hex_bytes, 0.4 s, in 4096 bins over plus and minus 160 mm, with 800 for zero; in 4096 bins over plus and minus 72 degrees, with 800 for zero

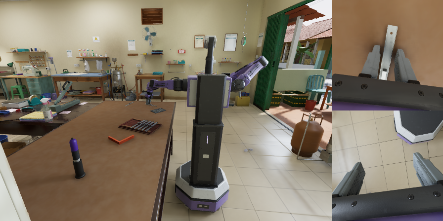R 707 404 1627, -4 90 -43, -99 0 11, 94. L -224 564 1913, -17 98 12, 58 0 82, 30. Base. Camera 581, 0 33 95, 100 0 0

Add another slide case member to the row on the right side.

8008008008008008000007FA80381A800800800AD0800800800
